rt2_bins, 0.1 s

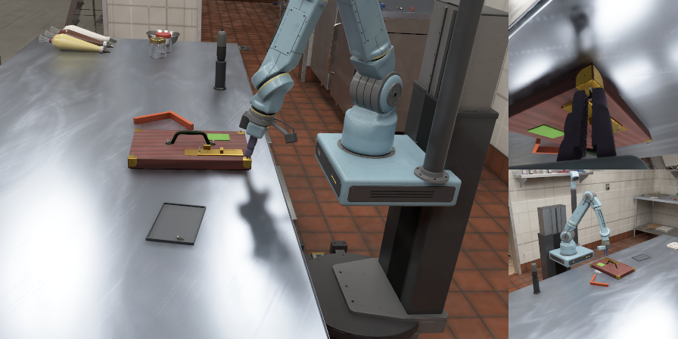R 420 146 53, 22 -8 -97, 34 94 0, 6. Base. Camera 579 1364 586, -13 -89 -43, -99 11 7

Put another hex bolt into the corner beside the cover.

0 128 127 127 128 128 128 255 128 128 128
